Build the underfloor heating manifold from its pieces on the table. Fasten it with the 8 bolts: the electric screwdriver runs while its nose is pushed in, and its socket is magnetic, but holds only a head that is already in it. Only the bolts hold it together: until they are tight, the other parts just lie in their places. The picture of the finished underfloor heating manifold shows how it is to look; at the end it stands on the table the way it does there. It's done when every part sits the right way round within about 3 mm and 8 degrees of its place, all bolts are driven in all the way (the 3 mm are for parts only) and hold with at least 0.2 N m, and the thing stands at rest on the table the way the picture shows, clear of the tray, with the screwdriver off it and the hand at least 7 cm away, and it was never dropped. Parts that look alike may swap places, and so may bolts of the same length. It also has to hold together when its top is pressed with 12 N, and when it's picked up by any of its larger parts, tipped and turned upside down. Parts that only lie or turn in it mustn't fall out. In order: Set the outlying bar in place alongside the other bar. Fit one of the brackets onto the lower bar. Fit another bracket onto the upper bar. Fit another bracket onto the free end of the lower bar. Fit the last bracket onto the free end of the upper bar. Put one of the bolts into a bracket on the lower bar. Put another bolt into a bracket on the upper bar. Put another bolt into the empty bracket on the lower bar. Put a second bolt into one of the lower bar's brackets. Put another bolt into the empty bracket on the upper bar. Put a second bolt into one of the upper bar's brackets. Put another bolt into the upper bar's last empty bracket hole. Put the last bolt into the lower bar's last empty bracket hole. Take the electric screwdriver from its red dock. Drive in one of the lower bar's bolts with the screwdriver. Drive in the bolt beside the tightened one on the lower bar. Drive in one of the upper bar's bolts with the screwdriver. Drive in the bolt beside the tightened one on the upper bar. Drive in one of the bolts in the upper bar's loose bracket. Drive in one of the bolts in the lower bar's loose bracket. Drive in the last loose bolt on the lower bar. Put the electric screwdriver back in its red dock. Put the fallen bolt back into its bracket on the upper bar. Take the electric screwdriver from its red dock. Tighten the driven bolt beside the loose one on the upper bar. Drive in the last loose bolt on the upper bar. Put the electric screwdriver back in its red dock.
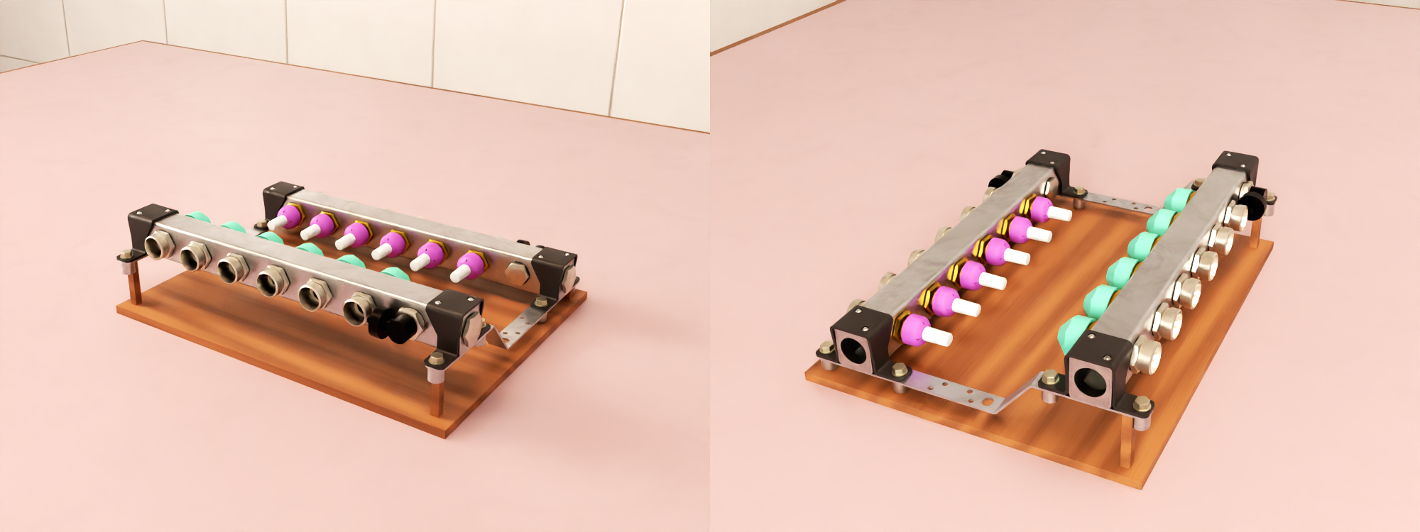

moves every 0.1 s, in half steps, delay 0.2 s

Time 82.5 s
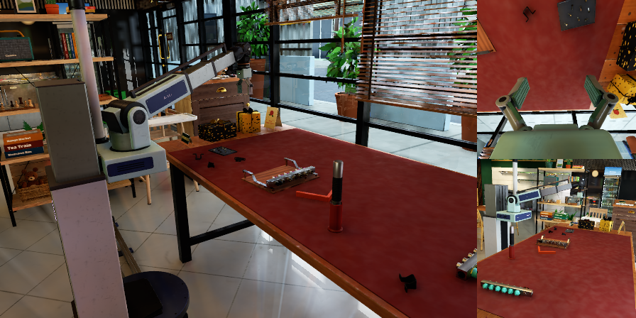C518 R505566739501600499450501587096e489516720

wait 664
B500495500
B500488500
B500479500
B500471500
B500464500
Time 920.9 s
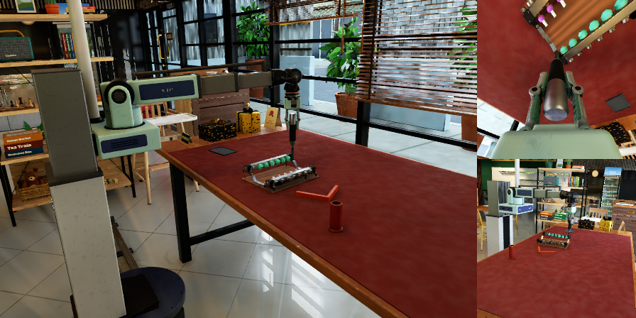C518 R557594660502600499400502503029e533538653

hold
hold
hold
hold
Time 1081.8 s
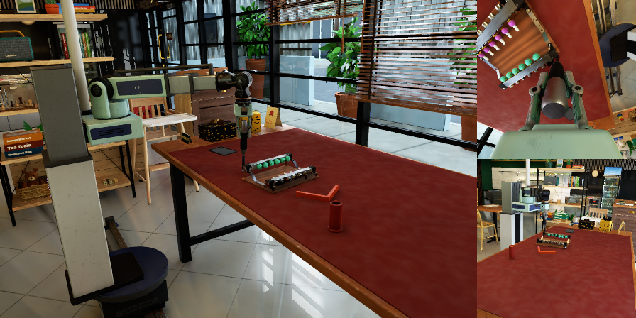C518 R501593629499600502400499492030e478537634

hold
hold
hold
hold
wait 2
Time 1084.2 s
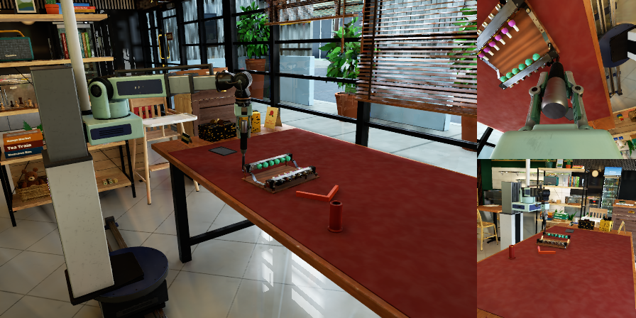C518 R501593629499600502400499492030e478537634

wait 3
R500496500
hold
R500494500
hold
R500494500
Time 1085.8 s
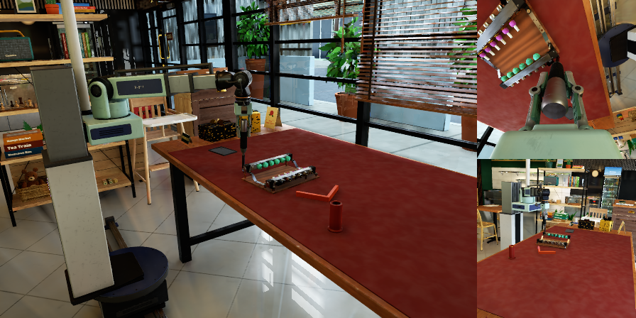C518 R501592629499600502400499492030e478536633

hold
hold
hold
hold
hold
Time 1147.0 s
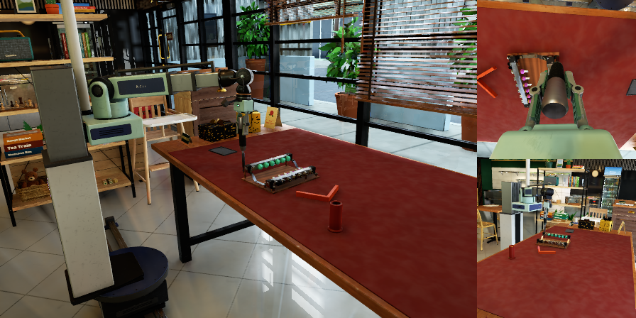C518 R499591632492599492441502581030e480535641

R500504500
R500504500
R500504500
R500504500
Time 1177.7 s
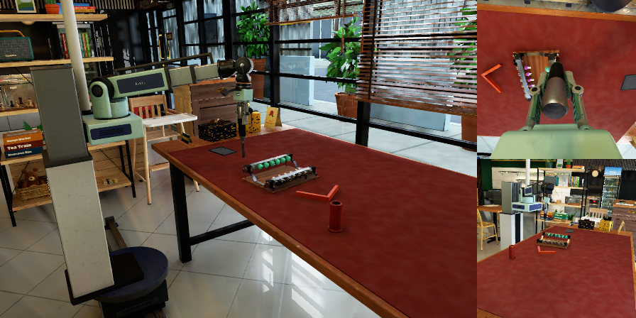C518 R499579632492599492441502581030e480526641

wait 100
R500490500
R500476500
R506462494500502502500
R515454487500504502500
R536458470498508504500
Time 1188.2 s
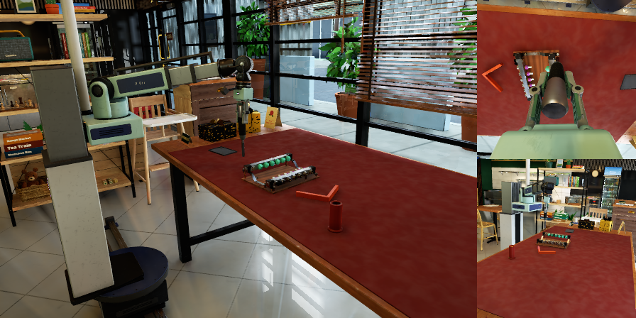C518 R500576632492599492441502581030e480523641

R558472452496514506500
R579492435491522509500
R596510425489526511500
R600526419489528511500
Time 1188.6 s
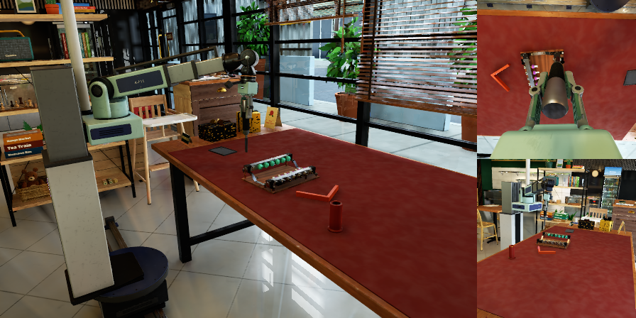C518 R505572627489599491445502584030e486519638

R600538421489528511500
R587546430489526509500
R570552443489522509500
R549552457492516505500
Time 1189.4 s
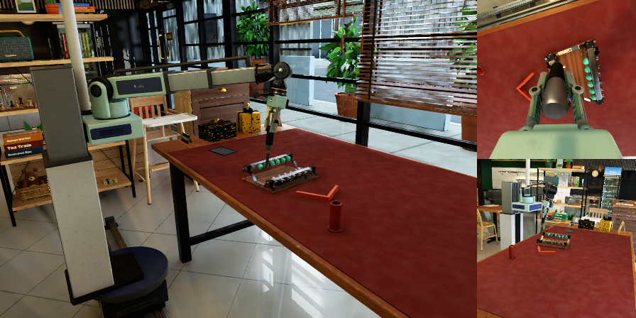C518 R528584608477596485466506594030e517530623

hold
hold
R500498500
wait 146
R498498500500502500500
R494498498500510498500
R490496497500518494500
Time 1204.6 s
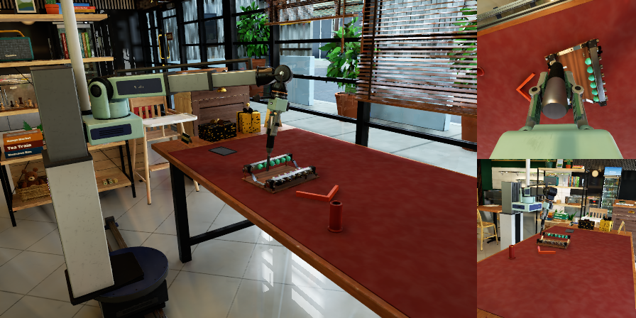C518 R529586607477596485466507594030e518533622

R484496495499528490500
R482496497499534488500
R480496495499540488500
R480496495501542488500
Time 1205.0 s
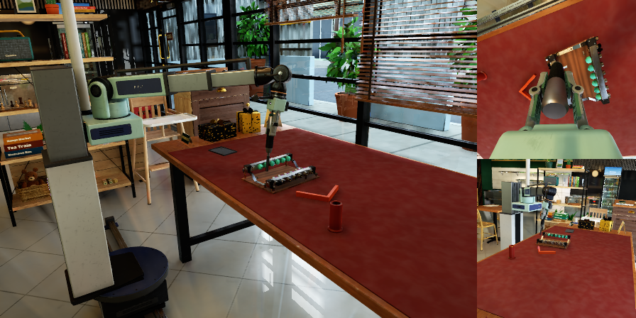C518 R528586607478597487474508596030e516532621

R480498495501542488500
R480498495501540488500
R482498497501536490500
R486496497501530492500
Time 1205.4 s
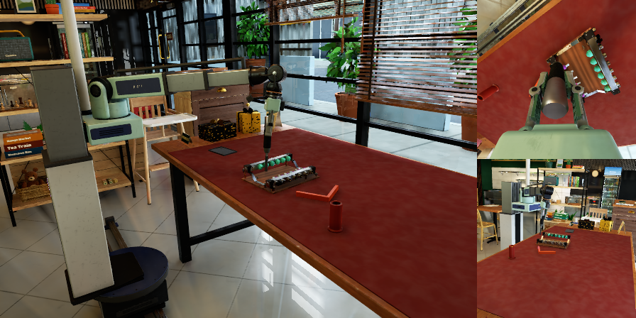C518 R524586606483598491496509600030e511532618

hold
hold
R498498500
hold
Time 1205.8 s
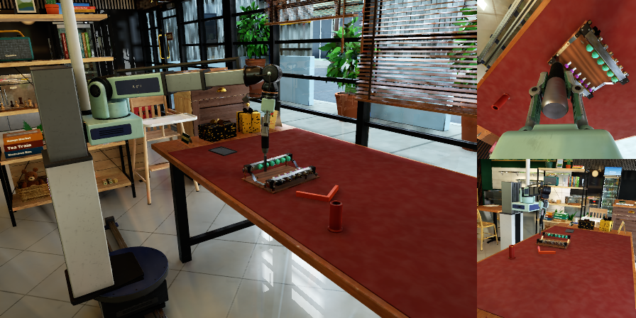C518 R522586606486599494514508599030e506531616

hold
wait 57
R498508498
R498518498
R498528498500502500500
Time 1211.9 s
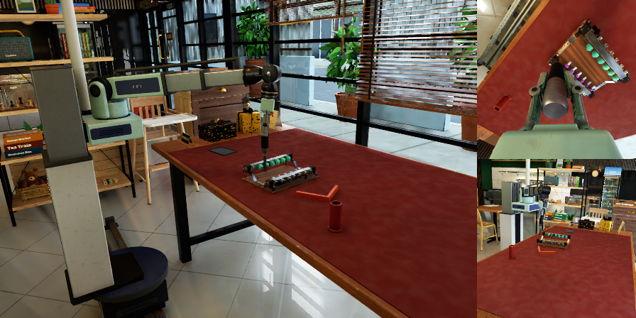C518 R522586606487599494515508599030e506531616

R498532498
R500534498
R500532498
R500530498
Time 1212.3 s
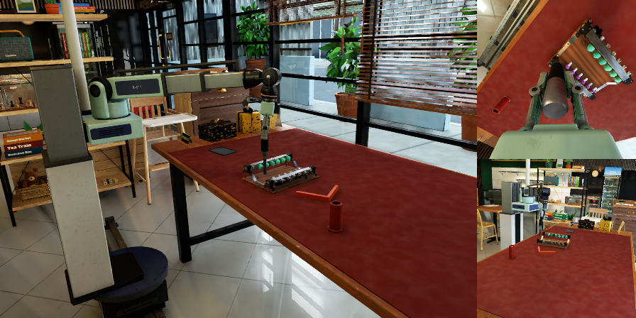C518 R522590605486599494516508598030e506536616

R500528498
R500522498
R500516498
R500510500
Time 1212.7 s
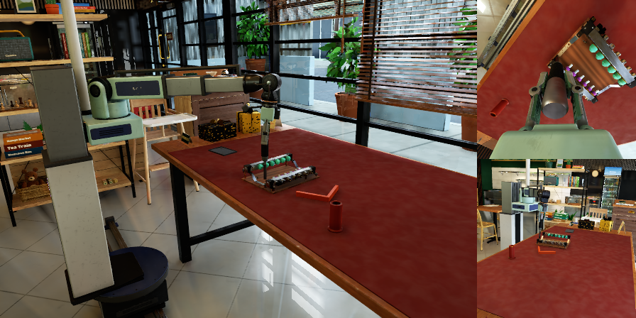C518 R522595605486599494516508598030e506539616

R500506500
R500504500
hold
hold
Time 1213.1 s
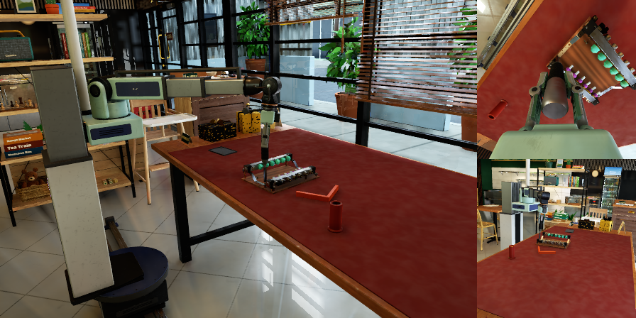C518 R522597605487599494516508598030e506541615

hold
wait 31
R500498500502500500500
R500498498
hold
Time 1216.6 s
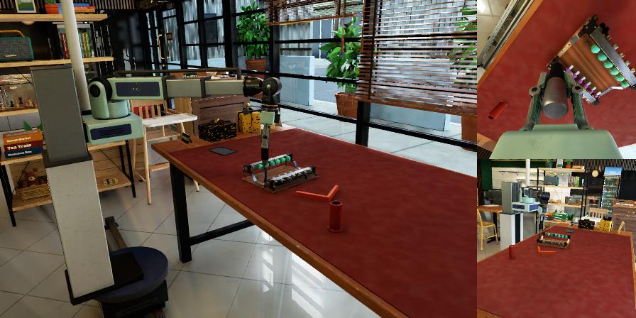C518 R522598605487599494516508598030e506542615

hold
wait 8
R500502500
R500506500
R500508500
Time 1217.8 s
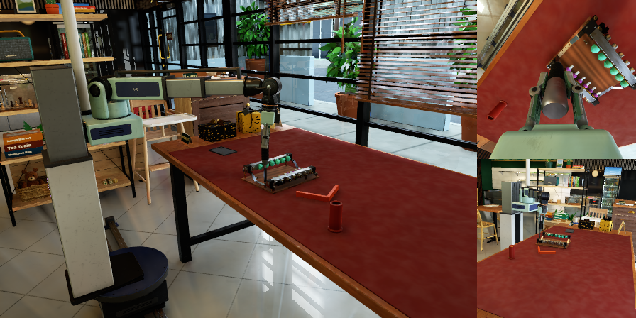C518 R522598604486599495516507598030e506542615

hold
hold
hold
hold
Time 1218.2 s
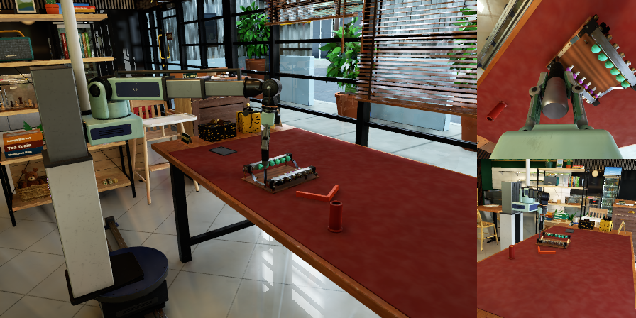C518 R522599604487599495516507598030e506543615

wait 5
R498500496502500500500
R497500490508500499500
R495504486510500497500
R495506490
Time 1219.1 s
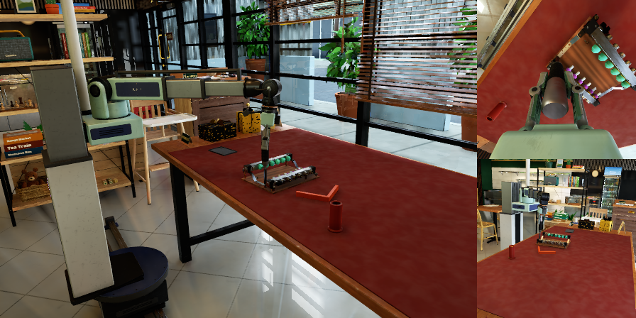C518 R522599604487599495516507598030e506543615

R498510494
R500512498
R500512500
R500512500
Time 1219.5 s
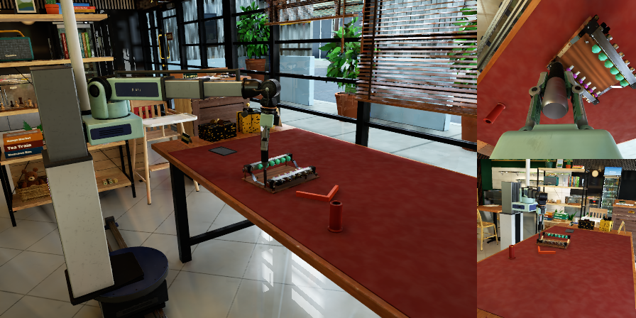C518 R521599603488599499516503599030e505543611

hold
R500510500
R500510500
R500510500
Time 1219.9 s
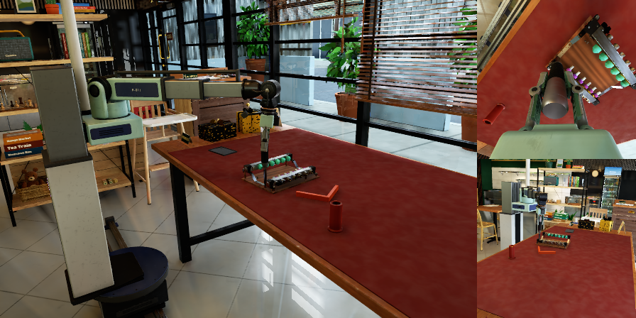C518 R521600602488599499516503599030e505543611

R500510500
R500510500
hold
R500510500
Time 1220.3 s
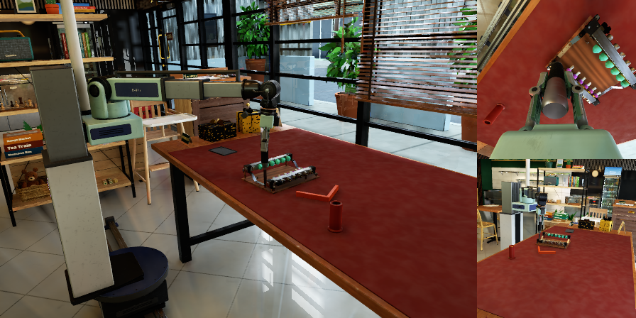C518 R521600602488599499516503599030e505544611

hold
R500510500
hold
R500510500
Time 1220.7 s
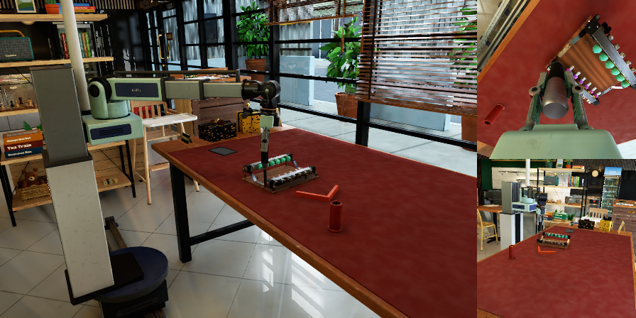C518 R521601602488599499516503599030e505544611

R500510500
R500510500
R500510500
R500510500
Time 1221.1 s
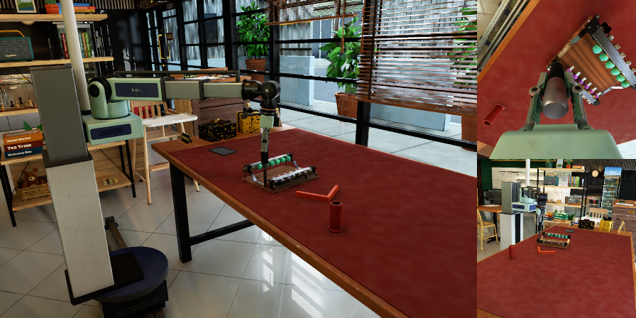C518 R521601602488599499516503599030e505544611

R500510500
hold
R500510500
hold
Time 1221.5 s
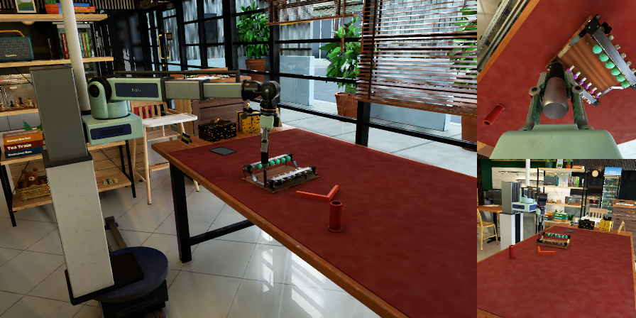C518 R521601602488599499516502599030e504544611

R500510500
hold
R500510500
hold
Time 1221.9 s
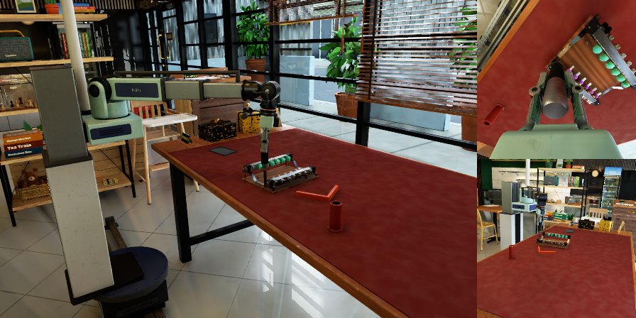C518 R521601602488599499516502599030e505544611

hold
hold
hold
hold
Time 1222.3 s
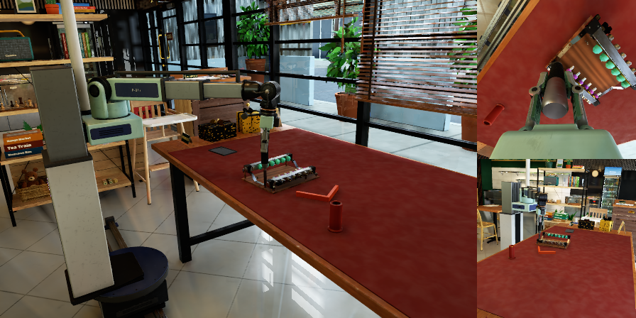C518 R521601602488599499516503599030e505544611

hold
hold
hold
hold
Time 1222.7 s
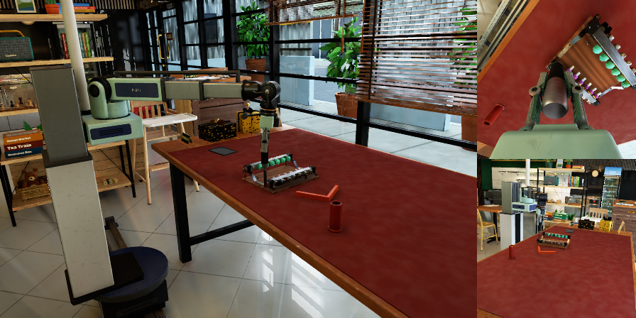C518 R521601602488599499516503599030e505544611

hold
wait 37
R500508500
R500496500
R500480500
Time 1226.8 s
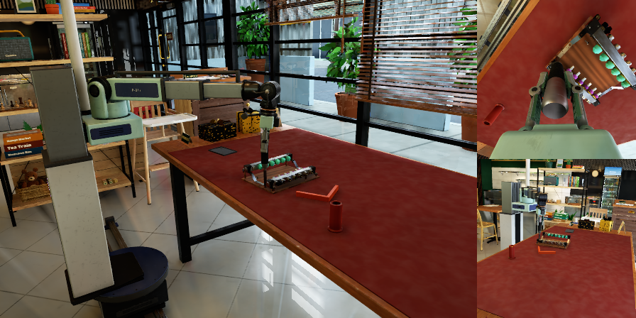C518 R521601602488599499516503599030e505544611

R500456500
R502438498
R509426487500506500500
R520430471500514500500
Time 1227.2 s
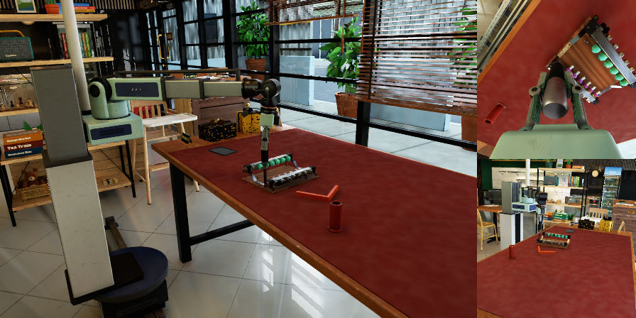C518 R521598602488599500516502599030e505542611

R533442456500520502500
R540452449500524502500
R535472452500520500500
R529492462500514500500
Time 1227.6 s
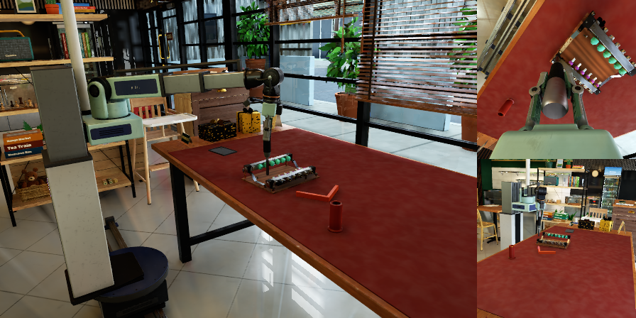C518 R524587598488599501523502597030e507533607

R516502477
R509504489498504500500
hold
hold
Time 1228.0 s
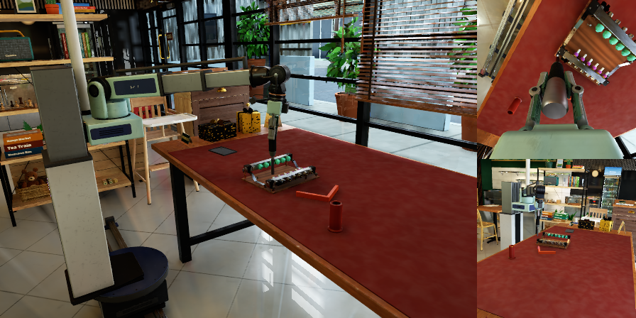C518 R529586592488599502531502595030e513531600

hold
hold
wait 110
R506498506498500502500
R513498517493500508500
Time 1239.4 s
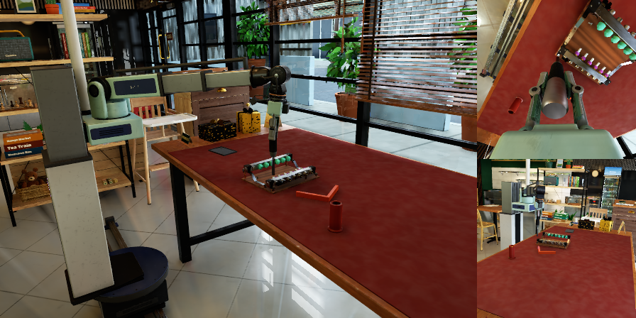C518 R529586592488599501531503595030e513531601

R526502532485498513500
R537506545477496518500
R544510555472496524500
R546512559468496526500
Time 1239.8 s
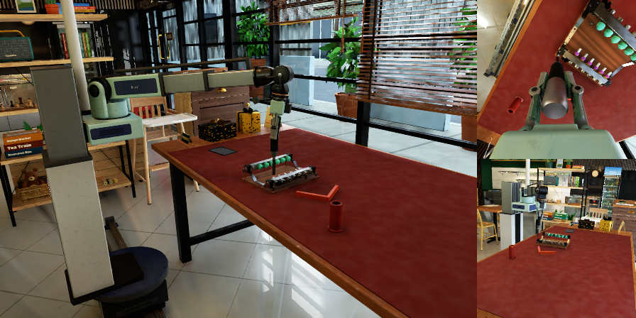C518 R531586595484599496531509595030e516531604

R544512555472496524500
R537510547477496518500
R524506532485498513500
R513502519
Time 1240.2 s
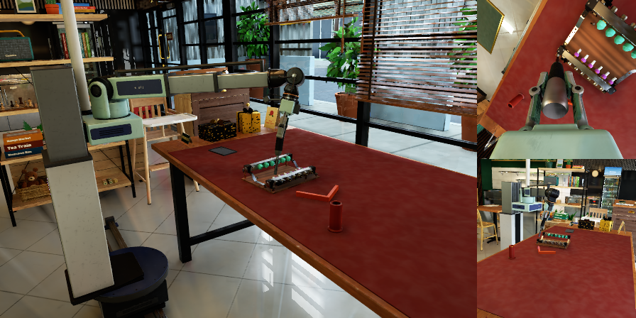C518 R538588604471594480526527593030e529535619

R505500508
hold
hold
hold
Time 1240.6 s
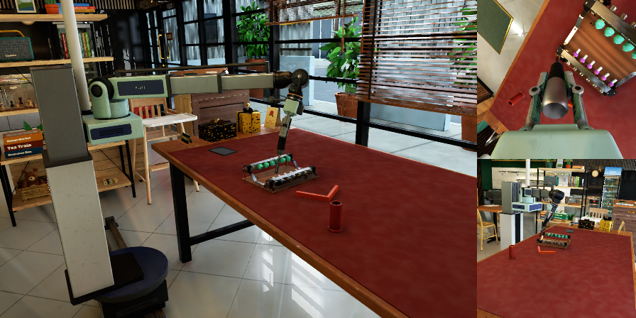C518 R541589607467591476524533591030e535538626

hold
hold
hold
hold
hold
R500498500498500500500
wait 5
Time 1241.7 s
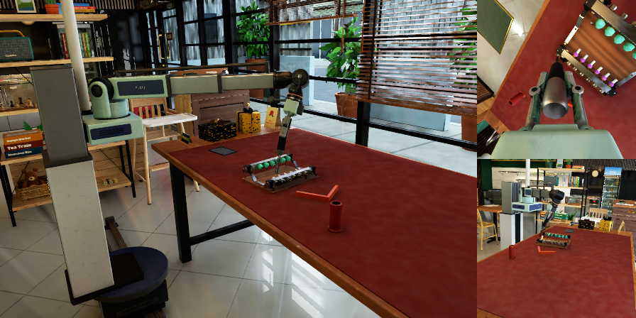C518 R541589607467591475524534591030e535538626

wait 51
R500498502498508498500
R500498504494518496500
R500498504493530491500
R500498504489538489500
R500498502489544487500
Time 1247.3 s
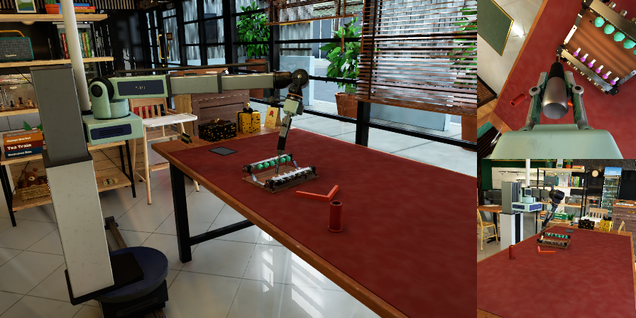C518 R541589607467591475530535589030e535538626

R500498502487546487500
R500500502487548487500
R500500504487548487500
R502500504487548487500
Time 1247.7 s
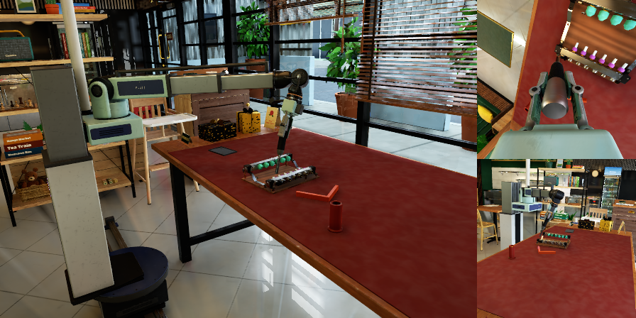C518 R541589608468592478555537575030e534537625

R502500502489548487500
R502498502489548489500
R502498500489548489500
R504498500487548489500
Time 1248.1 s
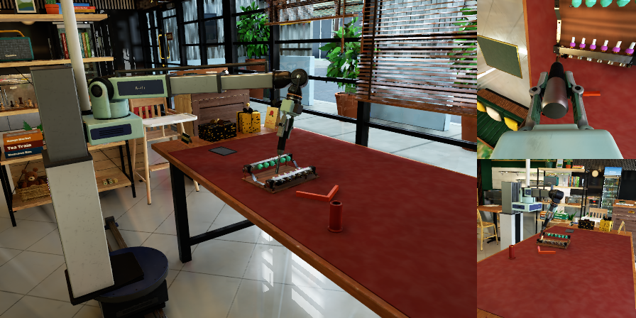C518 R541589608469593480573537558030e534537625

R504500500487548489500
R504500500489544489500
R504500500491538491500
R502498500494528494500
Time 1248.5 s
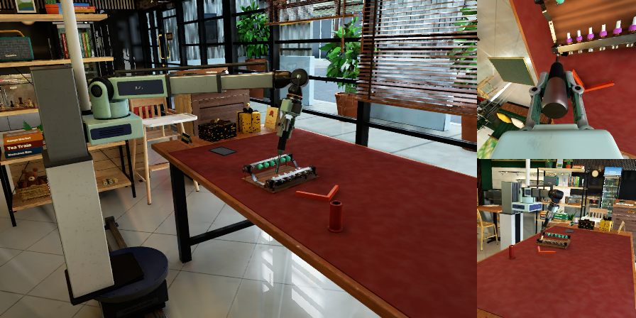C518 R541589608470594481588534532030e534537624

hold
hold
R500498500
hold
